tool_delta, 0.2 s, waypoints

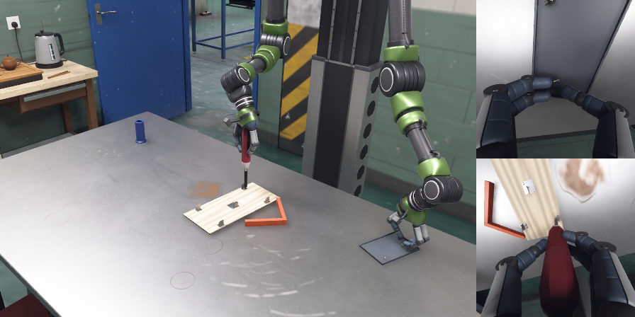R 40 669 1357, 1 100 0, -55 1 83, 19, tips 0 -18 145, 12 19 146, -12 17 146. L 506 821 1063, 1 100 3, -54 -2 84, 12, tips 0 16 130, 12 -14 131, -12 -14 131. Base. Camera 836, 1 46 89, 100 -2 0

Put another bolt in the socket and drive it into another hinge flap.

R500500499500500501486t500518493i500483494m500485494 L500500500500500500501t500500500i500500500m500500500 B500501500
